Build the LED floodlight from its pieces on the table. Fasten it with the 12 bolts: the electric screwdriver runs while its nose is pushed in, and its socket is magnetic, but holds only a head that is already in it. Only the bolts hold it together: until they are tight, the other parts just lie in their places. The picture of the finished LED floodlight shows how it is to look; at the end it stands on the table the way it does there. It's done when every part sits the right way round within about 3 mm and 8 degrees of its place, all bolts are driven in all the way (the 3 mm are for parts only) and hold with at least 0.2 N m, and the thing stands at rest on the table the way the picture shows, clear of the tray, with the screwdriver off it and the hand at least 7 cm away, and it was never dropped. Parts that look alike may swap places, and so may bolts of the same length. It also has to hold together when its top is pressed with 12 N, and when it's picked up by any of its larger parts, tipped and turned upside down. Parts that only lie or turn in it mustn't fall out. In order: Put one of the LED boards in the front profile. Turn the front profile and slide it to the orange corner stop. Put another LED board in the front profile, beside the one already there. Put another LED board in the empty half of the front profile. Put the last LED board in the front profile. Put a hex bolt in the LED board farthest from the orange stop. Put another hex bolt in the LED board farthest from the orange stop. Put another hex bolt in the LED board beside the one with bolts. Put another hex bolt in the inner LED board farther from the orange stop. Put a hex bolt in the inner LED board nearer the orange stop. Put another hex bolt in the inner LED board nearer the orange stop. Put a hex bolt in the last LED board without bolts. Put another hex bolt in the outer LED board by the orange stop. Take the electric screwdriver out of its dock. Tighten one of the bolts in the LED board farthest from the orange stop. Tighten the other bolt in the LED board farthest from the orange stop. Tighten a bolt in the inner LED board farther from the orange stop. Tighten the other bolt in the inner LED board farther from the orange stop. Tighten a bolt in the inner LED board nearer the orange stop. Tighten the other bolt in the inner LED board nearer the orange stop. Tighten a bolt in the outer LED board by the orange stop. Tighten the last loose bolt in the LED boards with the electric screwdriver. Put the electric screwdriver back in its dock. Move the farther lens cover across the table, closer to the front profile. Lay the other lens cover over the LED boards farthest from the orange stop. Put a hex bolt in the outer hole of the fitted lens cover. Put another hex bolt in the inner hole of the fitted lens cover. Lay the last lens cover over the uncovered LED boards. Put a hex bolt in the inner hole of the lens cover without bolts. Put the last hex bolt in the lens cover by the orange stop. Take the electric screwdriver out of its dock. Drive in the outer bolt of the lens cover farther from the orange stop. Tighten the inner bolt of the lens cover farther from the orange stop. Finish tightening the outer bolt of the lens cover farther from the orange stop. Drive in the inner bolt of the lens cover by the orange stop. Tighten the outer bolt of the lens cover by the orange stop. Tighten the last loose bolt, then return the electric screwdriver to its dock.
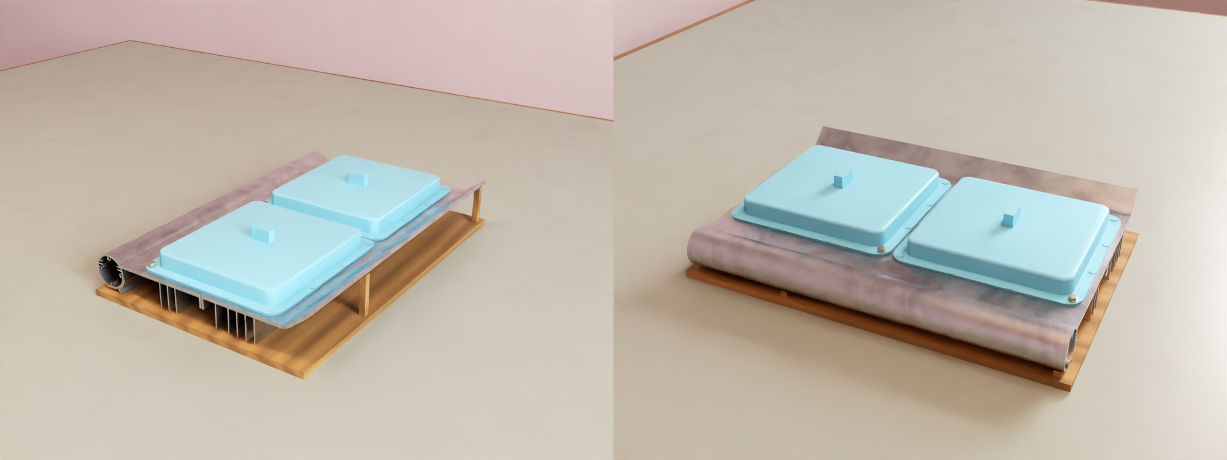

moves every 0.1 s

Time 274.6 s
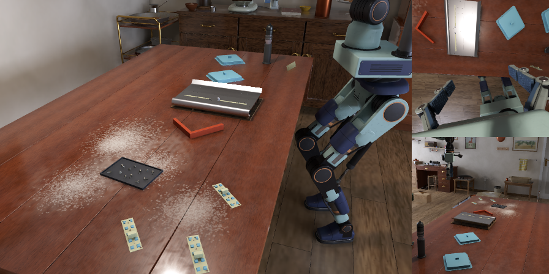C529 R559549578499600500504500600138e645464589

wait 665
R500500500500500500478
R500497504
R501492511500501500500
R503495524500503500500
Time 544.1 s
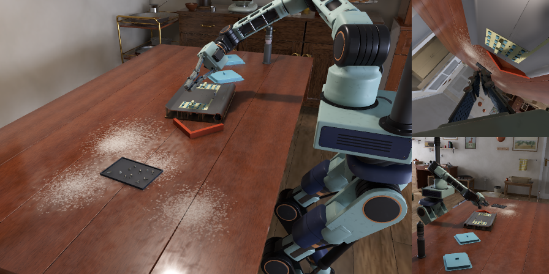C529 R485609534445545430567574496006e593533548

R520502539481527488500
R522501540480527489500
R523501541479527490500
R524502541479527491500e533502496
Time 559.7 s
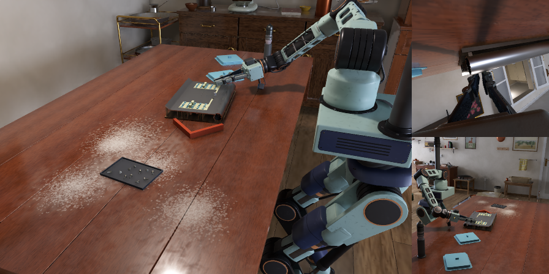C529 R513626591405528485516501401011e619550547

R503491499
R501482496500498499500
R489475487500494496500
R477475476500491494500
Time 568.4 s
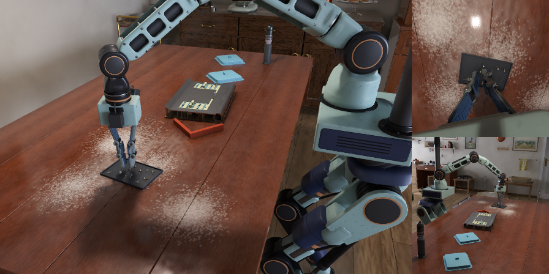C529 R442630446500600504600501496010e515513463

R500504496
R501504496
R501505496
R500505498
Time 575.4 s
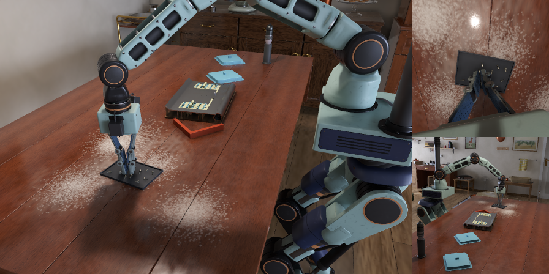C529 R443634444500600504600500495006e513516461

R500493501
R501483504499500500500
R503477516496503498500
R506478530493506496500
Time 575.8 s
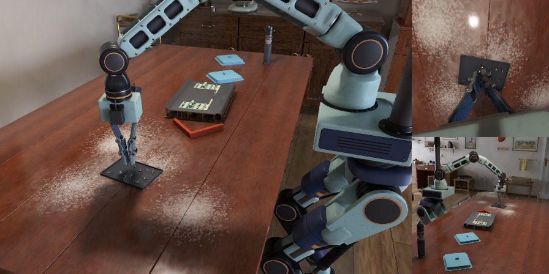C529 R444627449502600500600498492006e515513464

R510484541490509495500
R514491545489510495500
R515495546488511496500
R516497547488511497500
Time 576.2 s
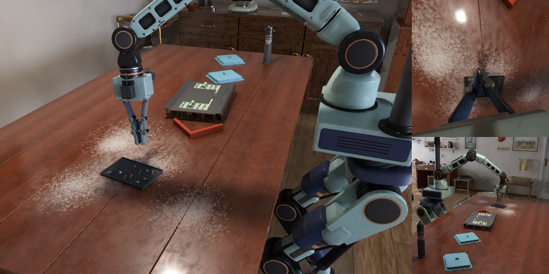C529 R450623468506598483597490478006e520509482

R516498545487512498500e516501548
R516497544487512499500
R516497542487512500500
R514497540487512501500
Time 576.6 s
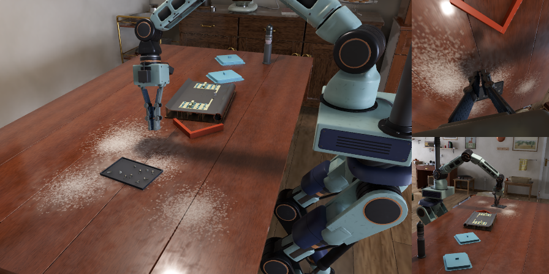C529 R457622485502594466593485465006e529509501

R514498539487512502500
R514497536488512503500
R513495536489513505500e531503537
R513494538489513506500
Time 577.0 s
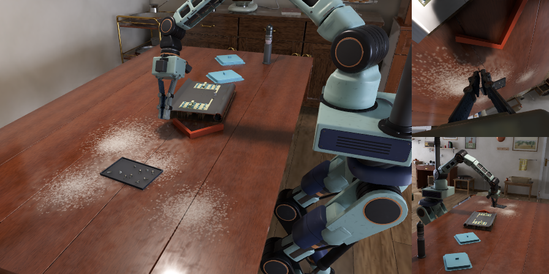C529 R464620501489586450585483451006e541510517

R514492538489513506500
R514492537490513507500
R514491538491513508500
R513491538491513508500
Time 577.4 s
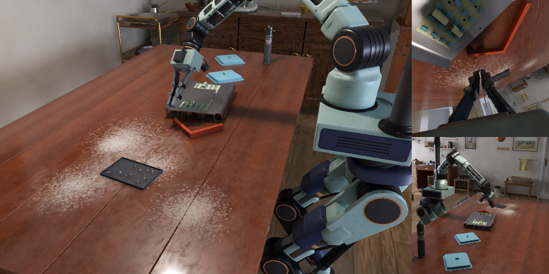C529 R471616519466574442575484436006e557512530

R513491538492513508500
R515491539493514509500
R517490540494514510500e543509520
R518490541494513510500
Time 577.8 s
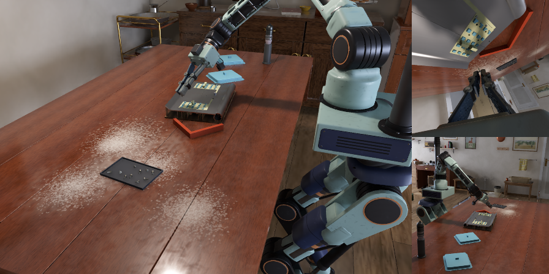C529 R477613534447564444564486425006e574515538

R519491543495513510500
R520493543496514510500
R522493543497514511500
R524493542497514511500
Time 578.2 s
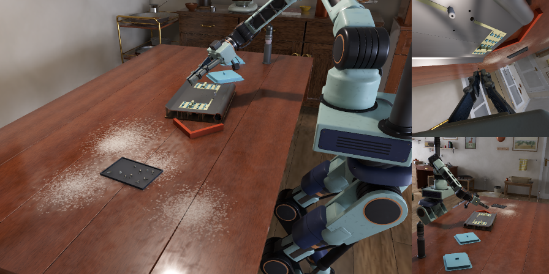C529 R488608555425549455547491412006e592519543

R526494543498514510500e544515507
R528496543499514510500
R530500541500514510500
R532505538500513509500
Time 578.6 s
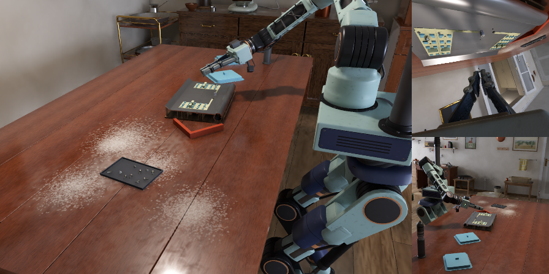C529 R501607573411537472529496404006e610526544

R530513532500511508500
R526523526501510507500
R517526516501507504500
R508522508500503502500
